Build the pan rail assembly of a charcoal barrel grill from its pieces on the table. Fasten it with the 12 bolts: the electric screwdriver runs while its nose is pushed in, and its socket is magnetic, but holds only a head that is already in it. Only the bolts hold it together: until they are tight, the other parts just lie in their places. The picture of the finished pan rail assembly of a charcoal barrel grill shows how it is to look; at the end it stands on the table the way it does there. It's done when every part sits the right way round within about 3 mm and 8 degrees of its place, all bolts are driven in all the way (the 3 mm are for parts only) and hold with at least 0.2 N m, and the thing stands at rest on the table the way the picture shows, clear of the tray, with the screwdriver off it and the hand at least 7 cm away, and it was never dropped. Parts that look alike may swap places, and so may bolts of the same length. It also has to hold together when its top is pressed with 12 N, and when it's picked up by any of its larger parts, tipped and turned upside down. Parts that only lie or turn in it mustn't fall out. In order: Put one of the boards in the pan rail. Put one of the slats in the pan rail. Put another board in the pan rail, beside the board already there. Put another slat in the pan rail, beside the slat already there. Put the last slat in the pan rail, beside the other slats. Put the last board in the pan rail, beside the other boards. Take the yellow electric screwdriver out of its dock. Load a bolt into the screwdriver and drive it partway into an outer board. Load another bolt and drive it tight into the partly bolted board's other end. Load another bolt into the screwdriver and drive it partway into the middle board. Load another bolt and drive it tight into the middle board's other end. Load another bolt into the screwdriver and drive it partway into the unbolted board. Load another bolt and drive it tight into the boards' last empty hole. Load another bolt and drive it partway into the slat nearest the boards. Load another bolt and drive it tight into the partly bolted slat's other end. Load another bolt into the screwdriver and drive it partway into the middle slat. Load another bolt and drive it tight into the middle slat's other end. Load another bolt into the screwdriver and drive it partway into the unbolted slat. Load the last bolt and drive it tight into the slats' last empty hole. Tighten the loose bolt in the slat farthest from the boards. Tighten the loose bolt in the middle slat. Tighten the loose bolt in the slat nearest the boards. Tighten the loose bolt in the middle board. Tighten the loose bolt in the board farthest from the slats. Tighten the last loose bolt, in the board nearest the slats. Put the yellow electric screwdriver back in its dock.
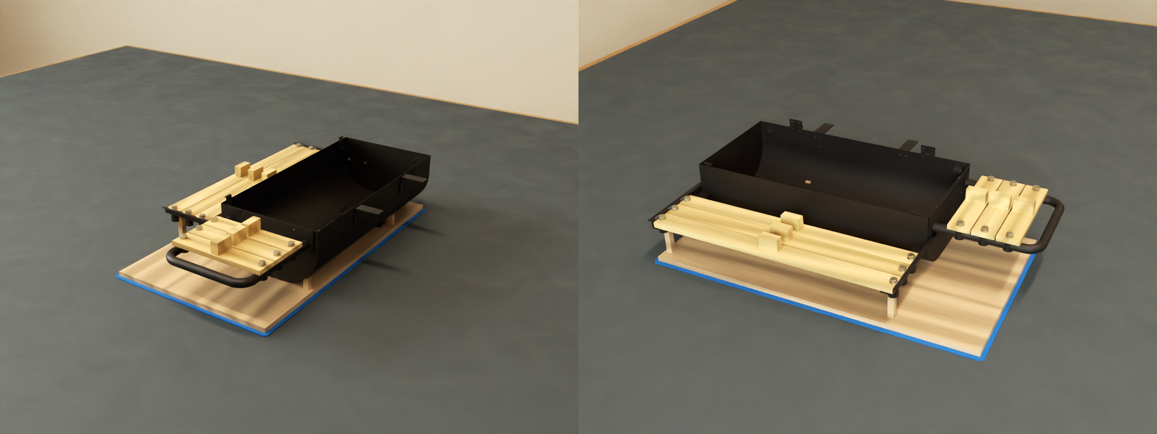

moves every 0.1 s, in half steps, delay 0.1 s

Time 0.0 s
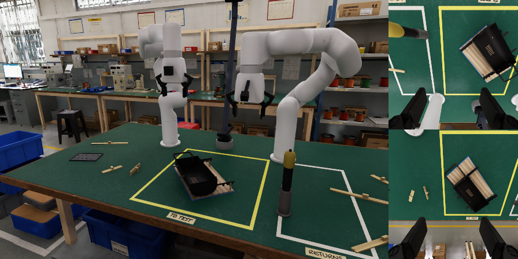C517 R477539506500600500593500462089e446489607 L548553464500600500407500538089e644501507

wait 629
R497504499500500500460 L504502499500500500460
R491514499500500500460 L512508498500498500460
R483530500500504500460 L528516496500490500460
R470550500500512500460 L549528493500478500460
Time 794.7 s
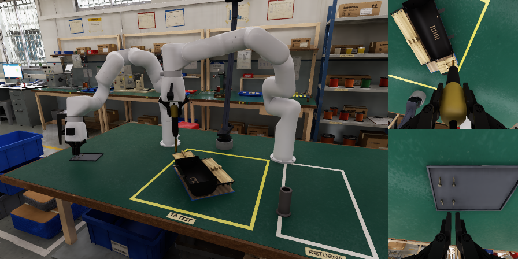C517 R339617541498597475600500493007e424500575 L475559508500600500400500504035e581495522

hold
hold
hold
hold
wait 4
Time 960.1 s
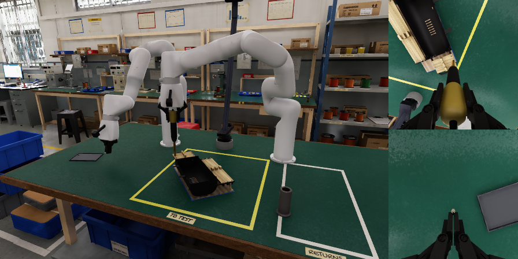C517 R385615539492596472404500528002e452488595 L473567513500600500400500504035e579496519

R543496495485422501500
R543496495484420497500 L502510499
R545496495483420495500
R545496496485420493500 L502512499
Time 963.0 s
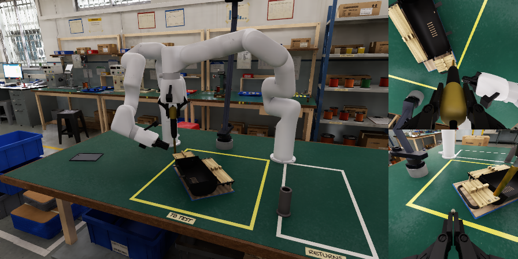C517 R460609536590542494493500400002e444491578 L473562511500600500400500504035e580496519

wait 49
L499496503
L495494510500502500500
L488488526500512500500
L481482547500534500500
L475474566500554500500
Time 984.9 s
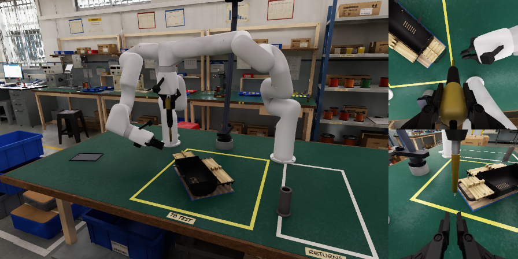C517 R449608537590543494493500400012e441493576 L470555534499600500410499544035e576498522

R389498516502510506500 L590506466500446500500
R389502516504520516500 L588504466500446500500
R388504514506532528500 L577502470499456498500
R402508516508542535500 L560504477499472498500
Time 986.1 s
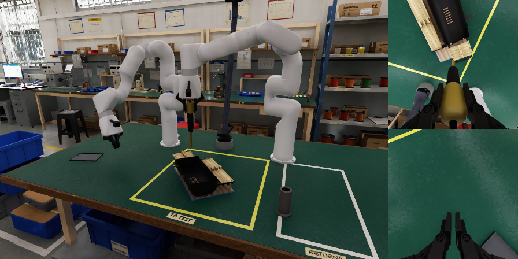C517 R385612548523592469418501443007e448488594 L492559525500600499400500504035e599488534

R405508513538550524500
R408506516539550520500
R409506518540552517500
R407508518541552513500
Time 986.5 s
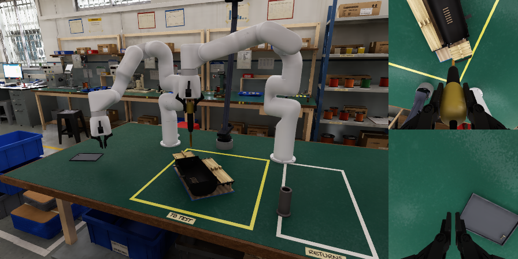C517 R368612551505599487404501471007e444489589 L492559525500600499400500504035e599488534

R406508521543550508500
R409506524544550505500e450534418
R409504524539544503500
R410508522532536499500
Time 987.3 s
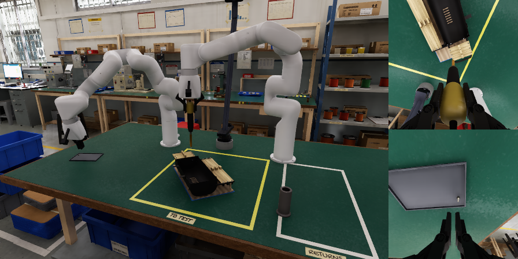C517 R335616559505597525402501518007e423505565 L492559525500600499400500504035e599488534

R496512499
R499508498
hold
hold
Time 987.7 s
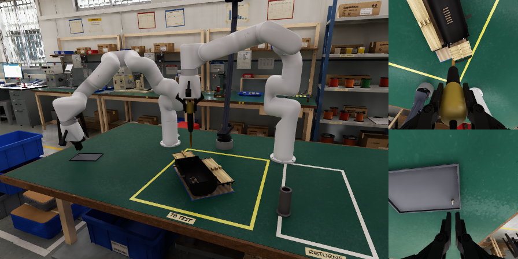C517 R335617559505597525402501518007e422506564 L492559525500600499400500504035e599488534

hold
hold
hold
hold
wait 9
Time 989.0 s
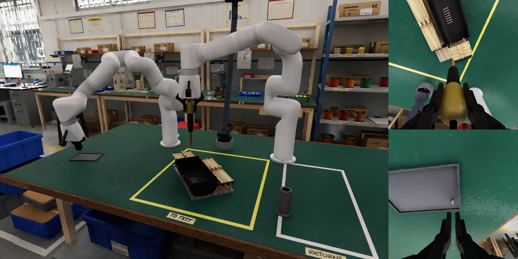C517 R335617559505597525402501518007e422506564 L492559525500600499400500504035e599488534

hold
hold
hold
hold
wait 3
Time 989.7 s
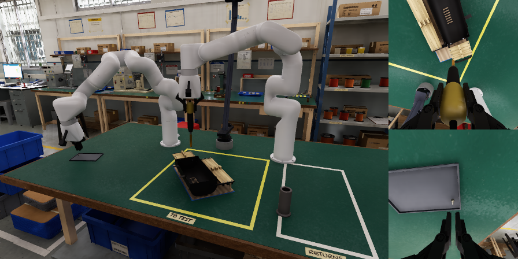C517 R335617559505597525402501518007e422506564 L492559525500600499400500504035e599488534

hold
hold
hold
hold
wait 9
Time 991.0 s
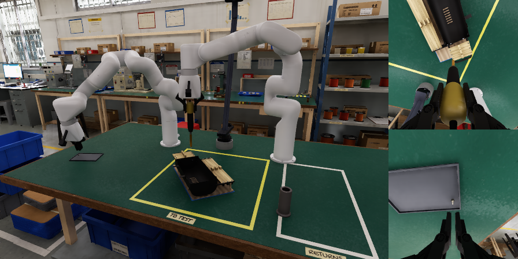C517 R335617559505597525402501518007e422506564 L492559525500600499400500504035e599488534

hold
hold
hold
hold
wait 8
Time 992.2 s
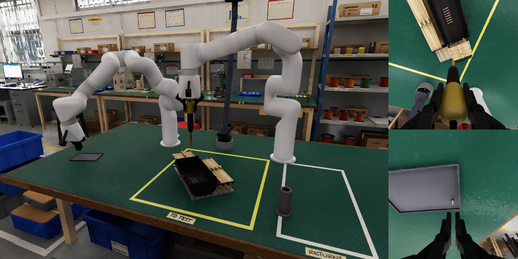C517 R335617559505597525402501518007e422506564 L492559525500600499400500504035e599488534

hold
hold
hold
hold
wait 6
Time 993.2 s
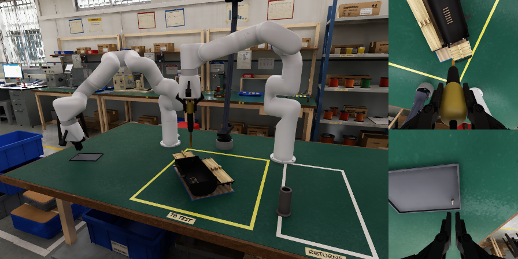C517 R335617559505597525402501518007e422506564 L492559525500600499400500504035e599488534

hold
hold
hold
hold
hold
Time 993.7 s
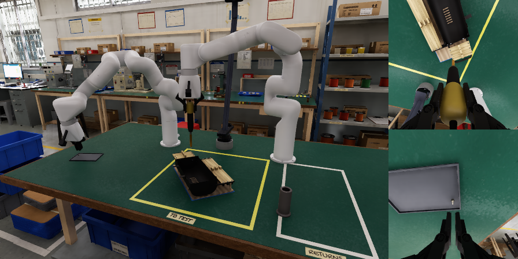C517 R335617559505597525402501518007e422506564 L492559525500600499400500504035e599488534

hold
hold
hold
hold
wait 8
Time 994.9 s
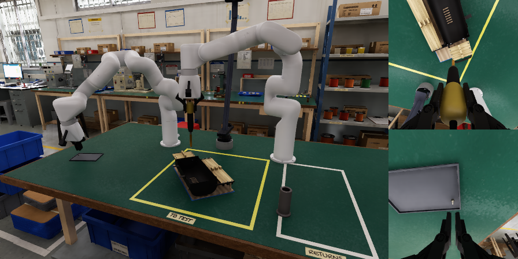C517 R335617559505597525402501518007e422506564 L492559525500600499400500504035e599488534

hold
hold
hold
hold
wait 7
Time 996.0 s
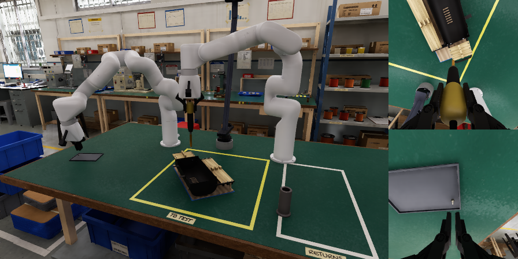C517 R335617559505597525402501518007e422506564 L492559525500600499400500504035e599488534

hold
hold
hold
hold
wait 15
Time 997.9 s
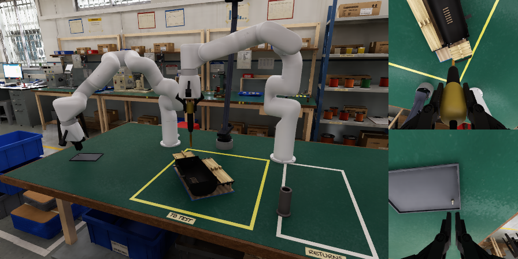C517 R335617559505597525402501518007e422506564 L492559525500600499400500504035e599488534

hold
hold
hold
hold
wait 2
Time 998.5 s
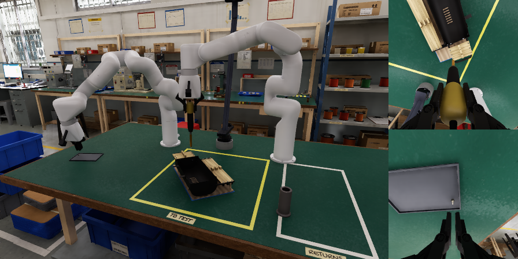C517 R335617559505597525402501518007e422506564 L492559525500600499400500504035e599488534

hold
hold
hold
hold
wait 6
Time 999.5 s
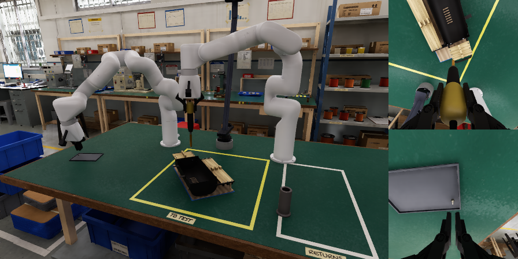C517 R335617559505597525402501518007e422506564 L492559525500600499400500504035e599488534

hold
hold
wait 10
R500502500 L500500500
R502510499 L498506501
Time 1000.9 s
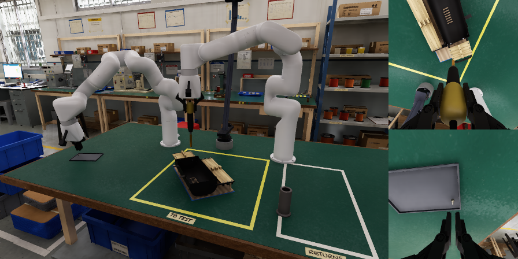C517 R335617559505597525402500518007e422506564 L492559525500600499400500504035e599488534

R502518499500498500500 L498512501
R504524499501496502500 L498516501
R501522497 L497512499
R501518497500498500500 L499508498
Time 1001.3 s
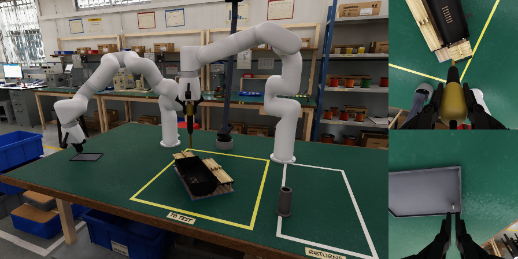C517 R335622559504597525401500516007e421507563 L492562525500600499400500504035e598489534

R500512500 L500506500
hold
hold
hold
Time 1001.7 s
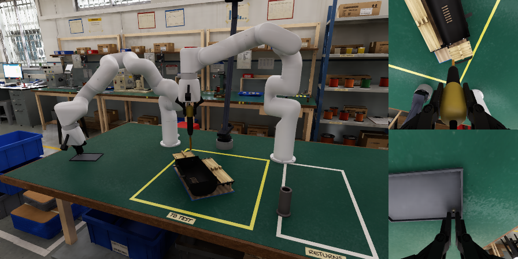C517 R335623559504597525401500516007e421508563 L492563525500600499400500504035e598489534

hold
Re498498507
hold
hold
hold
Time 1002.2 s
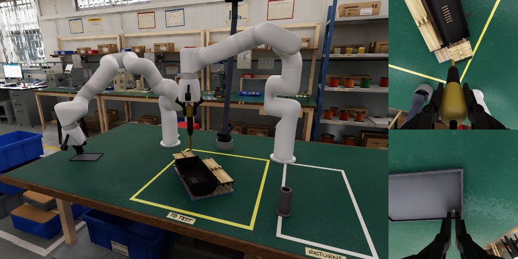C517 R335623559504597525401500515007e420507564 L492563525500600499400500504035e598489534

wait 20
L500502500
L500506500
L502506499
L502504499
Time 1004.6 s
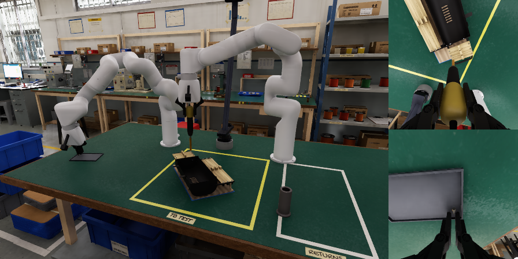C517 R335623559504597525401500516007e420507564 L492564525500600499400500504035e598489534

hold
L500500500
hold
hold
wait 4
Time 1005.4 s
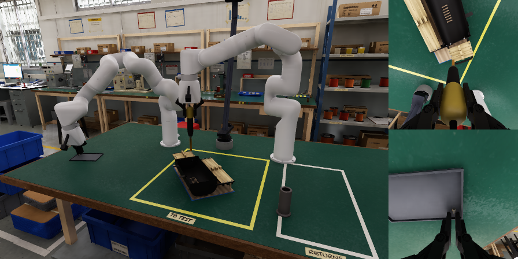C517 R335623559504597525401500516007e420507564 L492565525500600499400500504035e598489534

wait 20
R500502500 L500500500
R500504500
R500506500502500499500 L500502500
R500506500
L500502500
R500504500
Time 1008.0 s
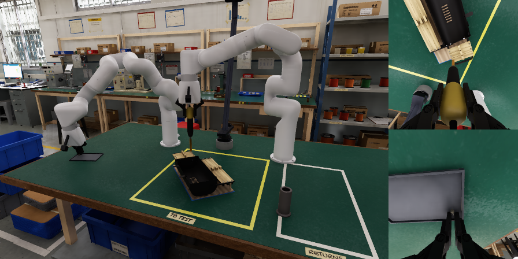C517 R335624559504597526401500515006e420508563 L492565525500600499400500504035e598489534

L500502500
R499504498500500500495
R499502498
hold
R500502500
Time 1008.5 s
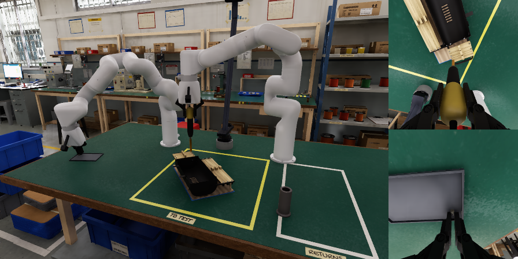C517 R335624558504597526401500516003e420508563 L492565525500600499400500504035e598489533

hold
L500500500
hold
hold
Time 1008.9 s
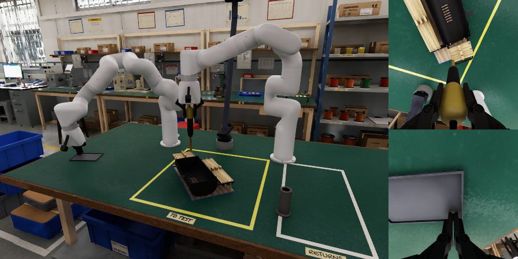C517 R335624558504597525401500515002e420508563 L492565525500600499400500504035e598489534

R501504502
hold
L500498500
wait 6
Re487492528
hold
R501502502
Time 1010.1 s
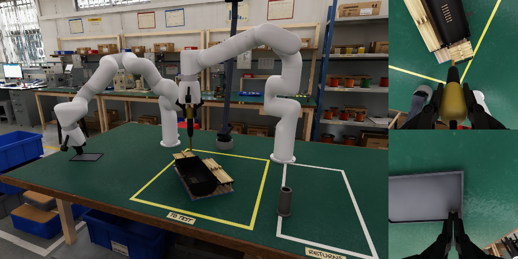C517 R335624559504596526401500516002e418507567 L492565525500600499400500504035e598489534

hold
R501502497
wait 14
L500500500
hold
L500502500
hold
hold
R500502500
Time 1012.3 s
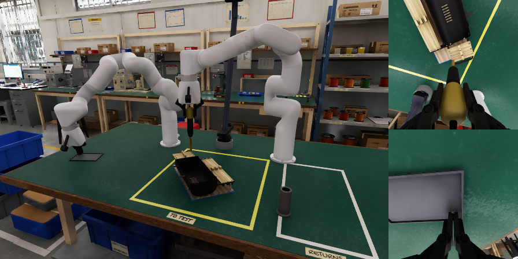C517 R335624559504597526401500515002e418507567 L492565525500600499400500504035e598489533

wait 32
R500496500
R502488499 L500506500
R509476497 L502508499
R523468494498498501500 L502510499
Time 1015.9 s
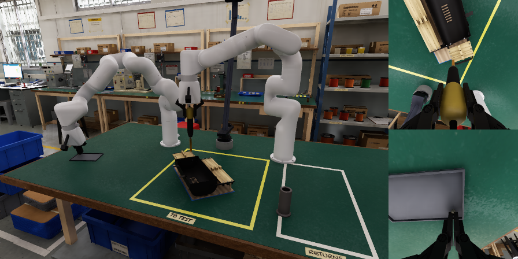C517 R337621558504597526401500515002e420506568 L492566525500600499400500504035e598489534

R552472490494494502500
R580484486488486502500 L500508500
R598492482479476501500
R601494481470464500500
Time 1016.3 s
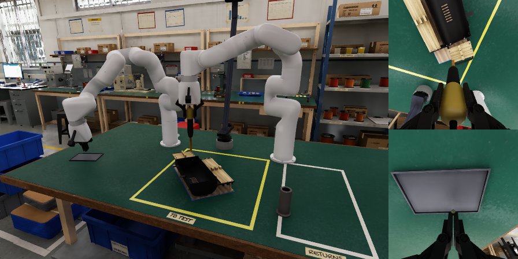C517 R353617555500599515400500503002e431496575 L492566525500600499400500504035e597489533

R600494481465458498500 L502508499
R601496481462456495500
R603492478459454491500
R601492479460452489500
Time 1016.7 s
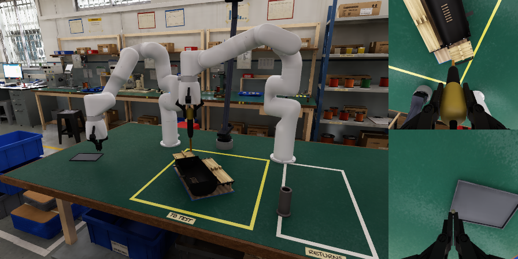C517 R374616551504599489404500471002e443489588 L492566525500600499400500504035e598489533

R599490480460452484500
R601492479464454481500
R605492479464454477500
R603492478466452476500
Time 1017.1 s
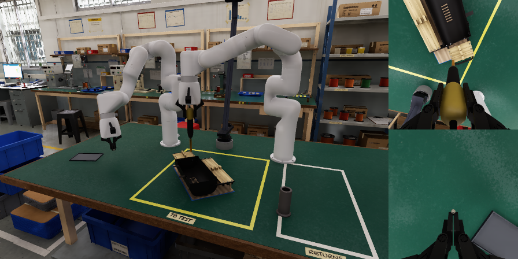C517 R392615547519594471417500445002e452488596 L492566525500600499400500504035e598489533

R605492479466452472500
R603492480470452470500
R608492481473452465500
R607492479476452464500
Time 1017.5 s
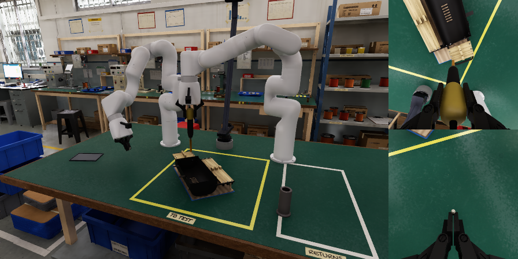C517 R413613543548580464440500420002e451488596 L492566525500600499400500504035e598489533

R604490482480452462500 L500500500
R607488483481450460500 L500494500
R605486484486454460500 L501486497
R609488484488454460500 L501476496
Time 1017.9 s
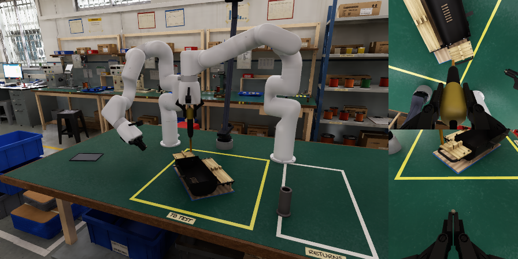C517 R437611539579557478473500404002e445489587 L492566525499600499400499504035e598489534

R601490485492462467500 L499472492
R587494488497472473500 L497478491
R571494490498482484500 L499492492
R559494492499490490500
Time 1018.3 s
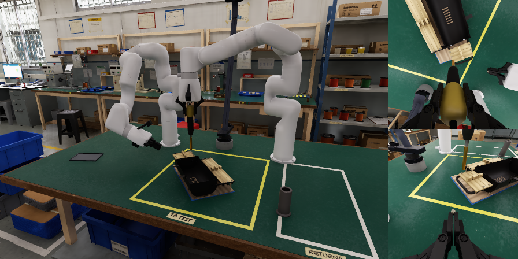C517 R453609537590543492491500400002e441492579 L492562523500600499400500504035e598489534

R542496493
R528498496
R514498497500500500500
R504498499
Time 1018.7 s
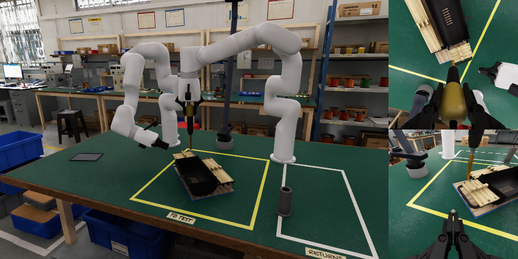C517 R460609536591542493493500400002e443491579 L492562523500600499400500504035e598489534

hold
hold
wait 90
L498498501
L493496505
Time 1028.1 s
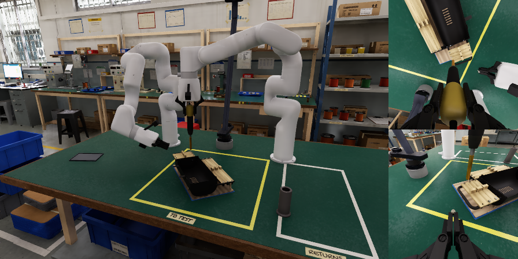C517 R460609536591542493493500400002e443491579 L492562523500600499400500504035e598489534

L483492511500504500500
L466488518500516500500
L451484524500530500500
L434478530500548500500
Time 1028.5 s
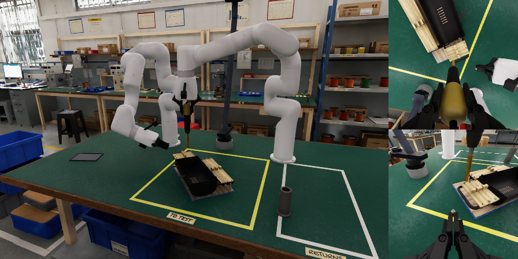C517 R460609536590542493493500400002e443491579 L484560527500600499402500519035e592490529

L424472536500558500500e427528467
L425472533502558499500
L432476529500554500500
L444480520501540502500
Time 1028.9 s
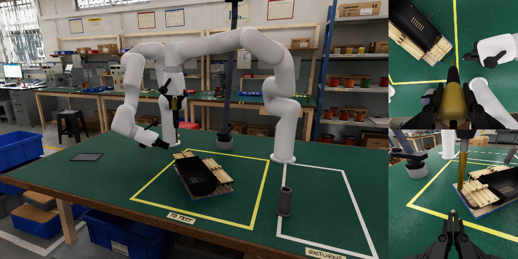C517 R460609536590542493493500400002e443491579 L470555533500600500417500555035e577497523

L452482521501528502500
L469486513
L482490509500504500500
hold
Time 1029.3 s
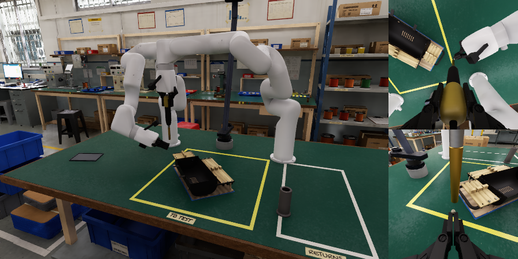C517 R460609536591542493493500400002e443491579 L464553536500600500422500562035e569502523

hold
hold
hold
hold
L498498501
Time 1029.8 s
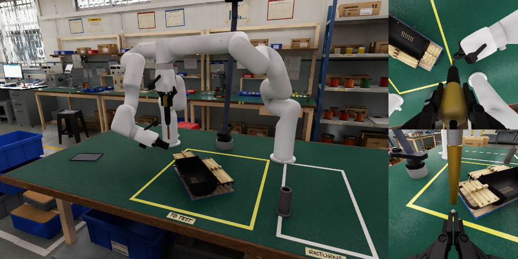C517 R460609536591542493493500400002e443491579 L464553536500600500422500562035e569502523

hold
hold
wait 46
L500504500
L500512500
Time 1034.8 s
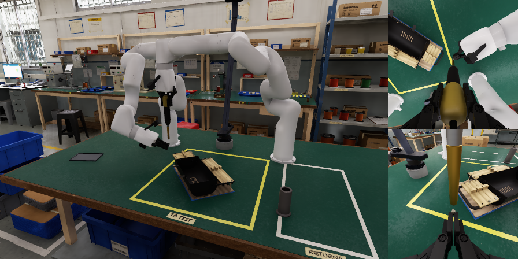C517 R460609536591542493493500400002e443491579 L464553536500600500422500562035e569502523

L503518501
L502518499
L500514500
L500512500
